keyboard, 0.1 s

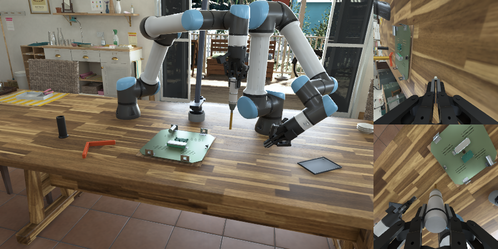R 203 255 1143, -1 100 0, -54 0 84, 35. L 361 505 1079, -69 69 20, 70 71 -4, 2. Camera 1338, 0 37 93, 100 -1 0

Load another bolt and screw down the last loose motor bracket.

R> f2 w1 x12 L> a6 r1 w3 i3 q2 j1 x2
